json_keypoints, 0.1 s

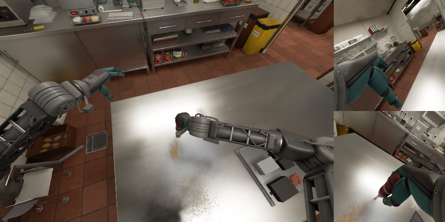R 481 -60 888, -6 4 -100, 96 29 -5, 35, tips 14 20 124, 25 72 126, 6 68 125, -10 40 65. L 567 243 1104, 43 -17 -88, -83 30 -47, 96, tips 15 12 123, 21 -106 124, 4 -106 125, -13 -107 122. Base. Head 3 59. Camera 228 3 1475, 51 2 -86, 4 -100 0
{"right": {"points": [488.3, -64.9, 1007.3, 454.6, -67.8, 888.9, 506.8, -51.9, 886.3], "thumb": [13.9, 20.3, 124.5], "index": [24.6, 71.9, 126.3], "middle": [6.5, 68.1, 125.3], "ring": [-10.1, 40.0, 65.0]}, "left": {"points": [515.2, 264.0, 1210.0, 519.0, 260.5, 1076.8, 615.5, 225.7, 1131.0], "thumb": [15.0, 12.1, 122.9], "index": [20.6, -105.7, 123.9], "middle": [4.1, -106.1, 125.1], "ring": [-12.6, -107.2, 121.7]}, "base": [0.0, 0.0, 0.000], "head": [0.044, 1.031]}

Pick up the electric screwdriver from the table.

{"right": {"points": [485.6, -60.1, 1007.4, 452.3, -64.8, 888.8, 506.1, -48.4, 886.4], "thumb": [13.9, 19.4, 124.5], "index": [24.6, 72.4, 126.3], "middle": [6.5, 68.6, 125.3], "ring": [-10.1, 40.0, 65.2]}, "left": {"points": [515.0, 264.1, 1210.0, 518.8, 260.6, 1076.8, 615.3, 225.8, 1131.0], "thumb": [15.0, 12.2, 122.9], "index": [20.5, -105.6, 123.9], "middle": [4.2, -106.0, 124.8], "ring": [-12.6, -107.4, 121.4]}}
